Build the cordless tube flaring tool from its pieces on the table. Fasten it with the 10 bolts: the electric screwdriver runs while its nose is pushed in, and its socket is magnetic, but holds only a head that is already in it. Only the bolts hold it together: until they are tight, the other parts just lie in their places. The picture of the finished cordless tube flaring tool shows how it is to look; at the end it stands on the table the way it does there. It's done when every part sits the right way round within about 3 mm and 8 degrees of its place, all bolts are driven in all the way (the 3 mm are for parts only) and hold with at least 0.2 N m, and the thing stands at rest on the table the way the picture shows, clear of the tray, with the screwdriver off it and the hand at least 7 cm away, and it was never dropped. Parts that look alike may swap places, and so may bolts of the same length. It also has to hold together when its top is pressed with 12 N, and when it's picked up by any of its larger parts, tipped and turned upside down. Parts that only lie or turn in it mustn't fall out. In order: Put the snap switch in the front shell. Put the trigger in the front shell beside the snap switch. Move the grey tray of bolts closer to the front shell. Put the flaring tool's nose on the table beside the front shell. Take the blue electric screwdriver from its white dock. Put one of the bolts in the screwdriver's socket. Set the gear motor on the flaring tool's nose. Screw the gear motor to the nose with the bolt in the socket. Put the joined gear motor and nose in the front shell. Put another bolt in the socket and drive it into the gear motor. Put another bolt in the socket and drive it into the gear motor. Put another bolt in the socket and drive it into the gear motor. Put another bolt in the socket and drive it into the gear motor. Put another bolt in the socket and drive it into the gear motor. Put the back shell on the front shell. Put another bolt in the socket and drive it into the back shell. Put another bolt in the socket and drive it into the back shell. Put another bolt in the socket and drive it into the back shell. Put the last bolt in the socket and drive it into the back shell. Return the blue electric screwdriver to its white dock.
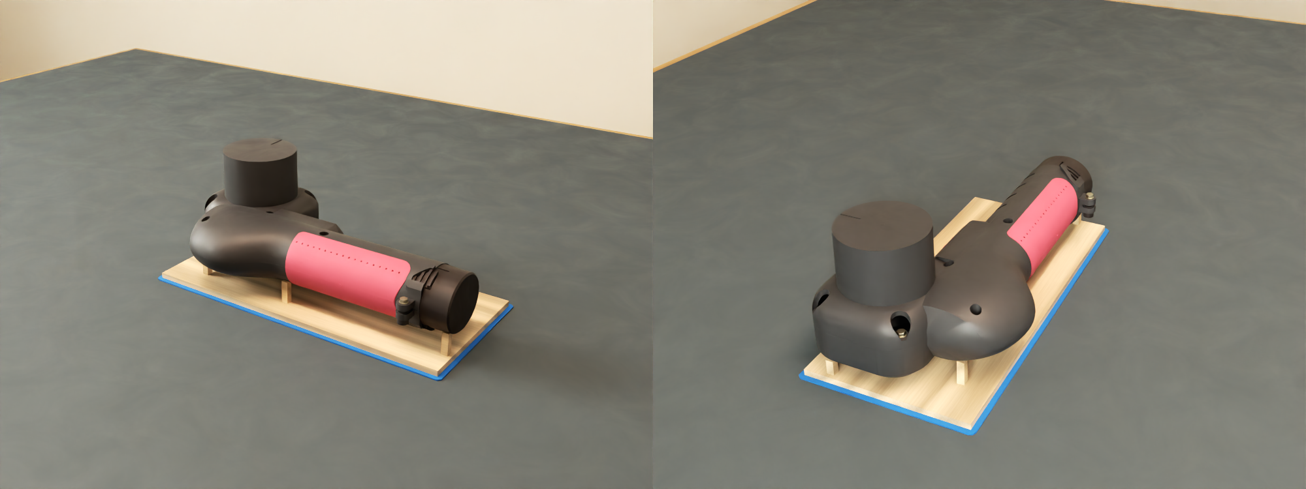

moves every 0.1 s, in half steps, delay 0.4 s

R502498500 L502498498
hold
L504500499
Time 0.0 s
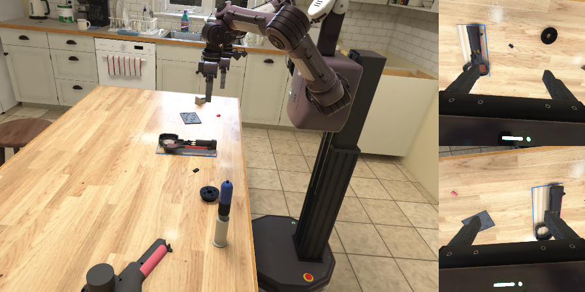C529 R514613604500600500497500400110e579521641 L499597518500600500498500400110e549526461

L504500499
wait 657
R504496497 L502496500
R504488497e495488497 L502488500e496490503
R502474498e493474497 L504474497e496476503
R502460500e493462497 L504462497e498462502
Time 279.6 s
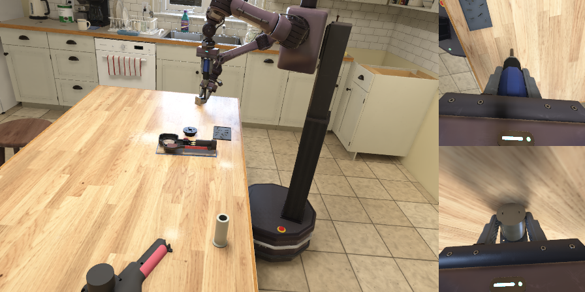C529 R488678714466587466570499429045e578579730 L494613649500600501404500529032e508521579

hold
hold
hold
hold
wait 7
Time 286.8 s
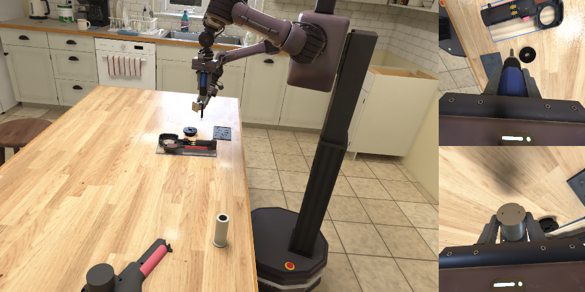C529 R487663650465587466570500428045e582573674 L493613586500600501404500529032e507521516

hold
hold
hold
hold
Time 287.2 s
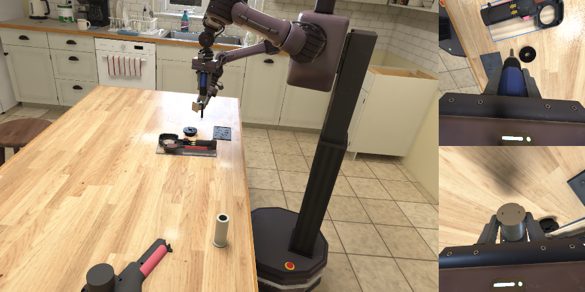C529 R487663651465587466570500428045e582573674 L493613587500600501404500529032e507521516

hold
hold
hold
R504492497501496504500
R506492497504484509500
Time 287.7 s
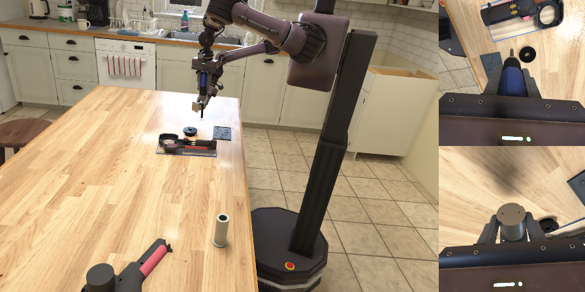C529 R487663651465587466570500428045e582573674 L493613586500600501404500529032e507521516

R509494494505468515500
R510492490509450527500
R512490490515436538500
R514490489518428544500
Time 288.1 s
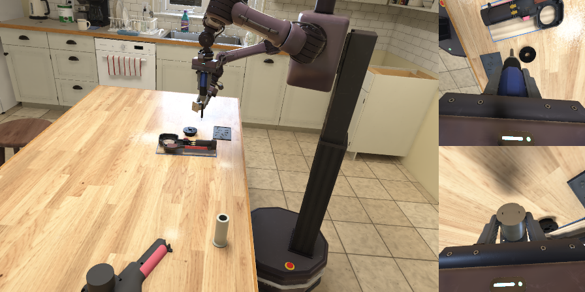C529 R488663651465587466572502431045e582573675 L493613586500600501404500529032e507521516

R516490487519424547500
R516490487519424551500
R516492487520428553500
R514492487522430555500
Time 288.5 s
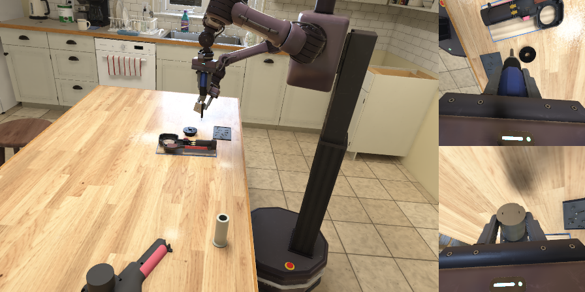C529 R490663649462582458591525467045e585572677 L493613586500600501404500529032e507521516

R516492485523430559500
R516490487523434561500
R516490487523436561500e494490501
R514490487523438563500
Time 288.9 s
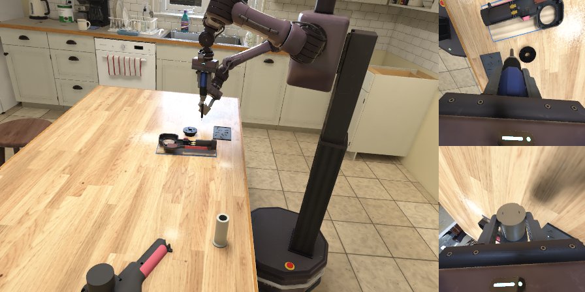C529 R492662646459574447576560524045e588570679 L493613586500600501404500529032e507521516

R514492489524440567500
R516494489526442568500
R516492487526444568500
R516490487525448571500
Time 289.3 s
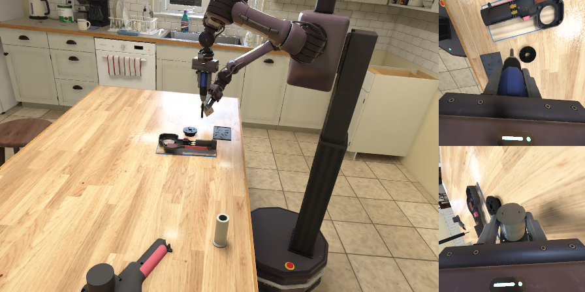C529 R495661644456565438520575563045e590568681 L493613586500600501404500529032e507521516

R516490487525452573500
R516492489524456569500
R512490490521462561500
R509492492516474546500
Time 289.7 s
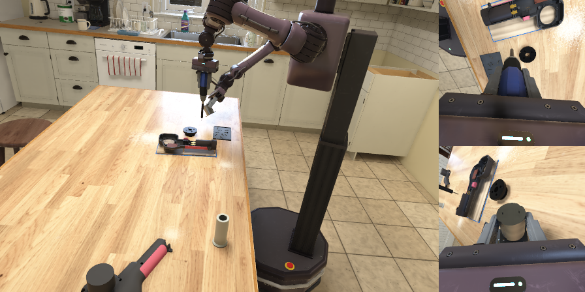C529 R498661642454554429454553571045e590568681 L493613586500600501404500529032e507521516

R507494493509484529500
hold
hold
hold
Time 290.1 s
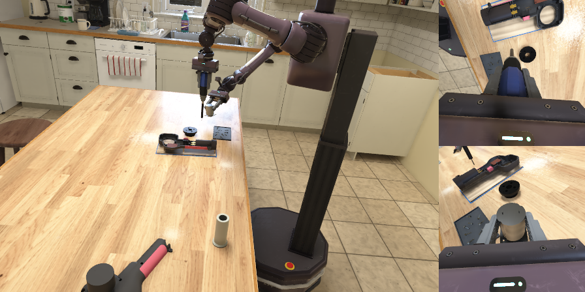C529 R501660640453544423418509556045e590570680 L493613586500600501404500529032e507521516

R502492498500500502500
hold
hold
hold
hold
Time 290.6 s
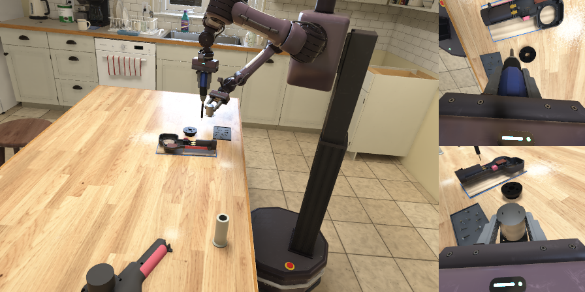C529 R501660639453542422415501552045e589571680 L493613586500600501404500529032e507521516

hold
hold
hold
hold
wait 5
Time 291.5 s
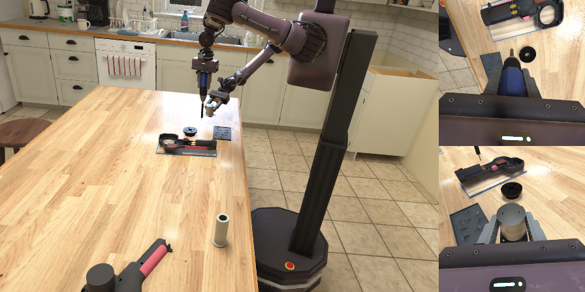C529 R501660639453542423415500552045e589571680 L493613586500600501404500529032e507521516

hold
hold
hold
hold
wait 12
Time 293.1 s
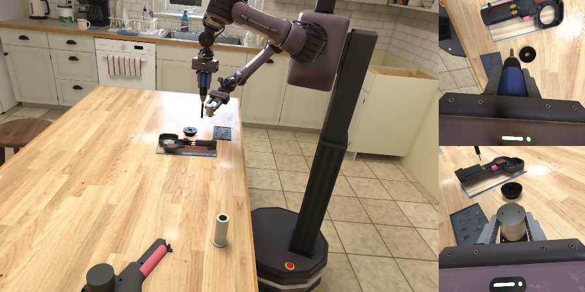C529 R501660639453542423415500552045e589571680 L493613586500600501404500529032e507521516

hold
R501494496 L501496494
R493492485 L497494482
R484490468 L488494466
R469486442 L478492443
R460484424 L471492428
R452482413500500500500 L475492437
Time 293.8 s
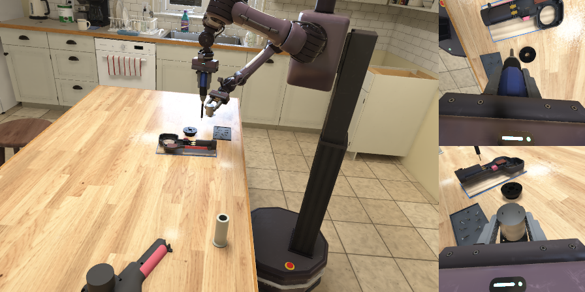C529 R501660639453542423415500552045e589571680 L492613586500600501404500529032e507521516

R452482411 L484494456
R452482413 L494494479
R453484417 L501494494
R458494426
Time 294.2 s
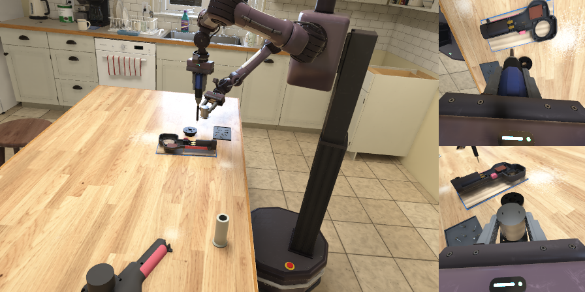C529 R493658626453542423415500552045e585571677 L487612574500600501404500529032e507521506

R467508443
R482520467
R496526489
R504516501
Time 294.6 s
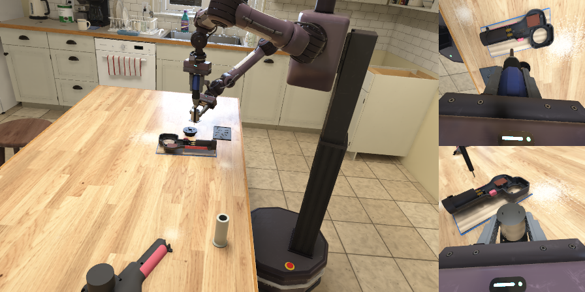C529 R482656607453543422414500552045e575573669 L485612570500600501404500529032e507521502

hold
hold
hold
hold
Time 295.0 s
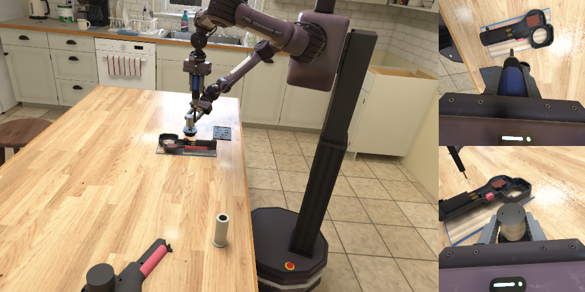C529 R478662600453543423415501552045e570578661 L485612570500600501404500529032e507521502

hold
hold
hold
hold
L504496499
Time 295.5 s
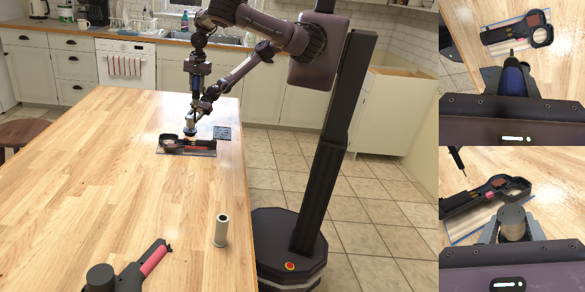C529 R478662601453543423415500552045e570579661 L485612570500600501404500529032e507521502

hold
hold
hold
hold
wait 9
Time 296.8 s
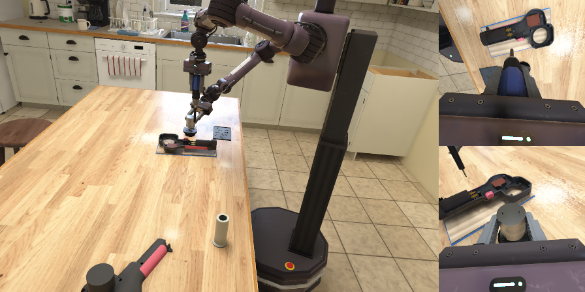C529 R478662601453543423415500552045e570579661 L485612570500600501404500529032e507521502

hold
hold
hold
hold
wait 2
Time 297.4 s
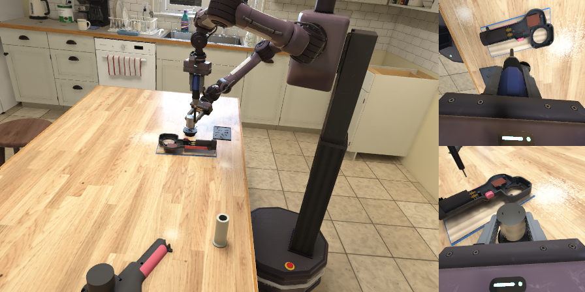C529 R478662601453543423415500552045e570579661 L485612570500600501404500529032e507521502

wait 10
R502498502
R504508501
R504512499498498502500
R504510499
R502504500
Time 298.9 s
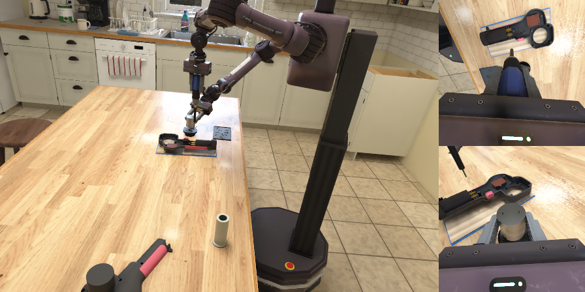C529 R478662601453543423415500552045e570579661 L485612570500600501404500529032e507521502

R502500500
R502498500500498500500
R506496499
hold
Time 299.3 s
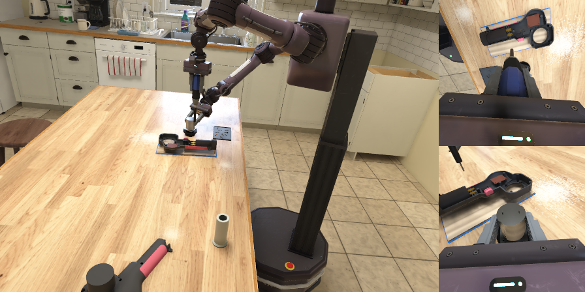C529 R478665601454542422414500551045e570581658 L485612570500600501404500529032e507521502

R502496502498504500500
hold
R502496498
R503494495
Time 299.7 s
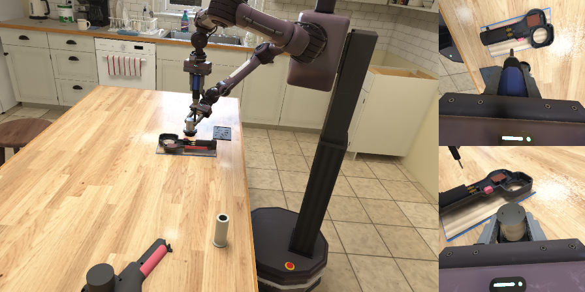C529 R478666601454543422414500551045e569582657 L485612570500600501404500529032e507521502

R506496497500496502500
R506496499
R504496499
R502496500
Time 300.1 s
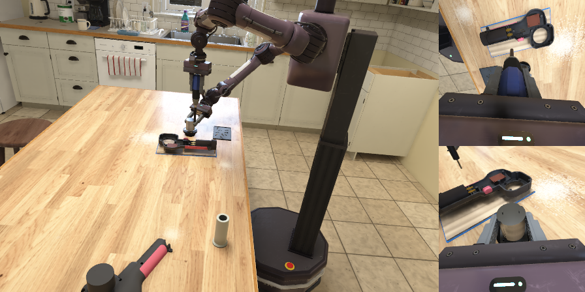C529 R478666601453542423415501552045e570582657 L485612570500600501404500529032e507521502

R502496500498500500500
hold
hold
R504498497
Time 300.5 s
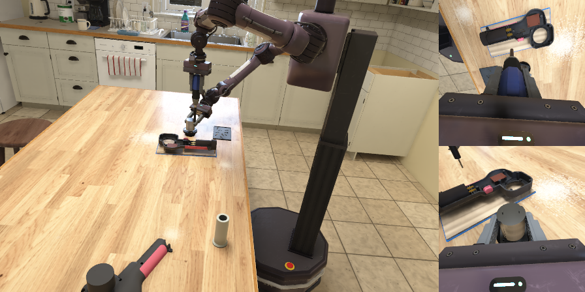C529 R478666601454542422414500551045e570582657 L485612570500600501404500529032e507521502

hold
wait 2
R502496498500500500500
hold
hold
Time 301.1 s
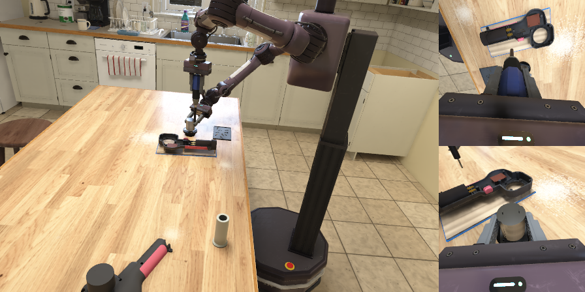C529 R478666601454542422414500551045e570582657 L485612570500600501404500529032e507521502

hold
hold
hold
hold
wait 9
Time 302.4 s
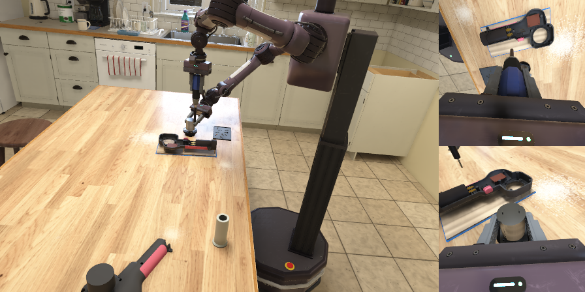C529 R478666601454542422414500551045e570582657 L485612570500600501404500529032e507521502

hold
hold
hold
hold
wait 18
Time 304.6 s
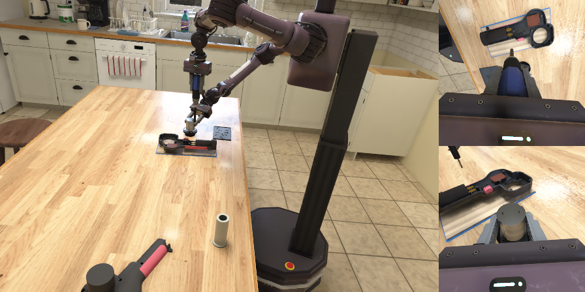C529 R478666601454542422414500551045e570582657 L485612570500600501404500529032e507521502

hold
hold
hold
hold
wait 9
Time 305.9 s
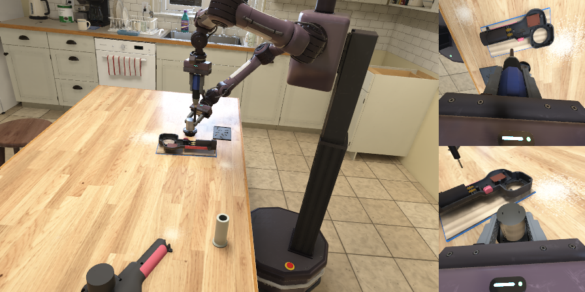C529 R478666601454542422414500551045e570582657 L485612570500600501404500529032e507521502

hold
hold
hold
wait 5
R502500498500500500521
